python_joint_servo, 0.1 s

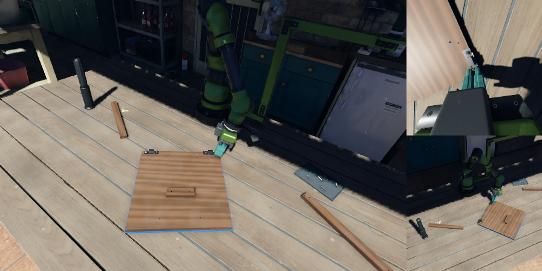R joints -4 26 46 133 -59 52 136, 224 164 28, 8 -21 -97, -91 -42 2, 6. Camera 792 431 593, -67 -40 -62, -57 82 8
arm.servo_j([-0.068, 0.445, 0.809, 2.330, -1.031, 0.914, 2.382])
arm.gripper.move(0.006)

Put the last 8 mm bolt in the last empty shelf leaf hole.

arm.servo_j([-0.069, 0.447, 0.807, 2.330, -1.033, 0.912, 2.385])
arm.gripper.move(0.000)
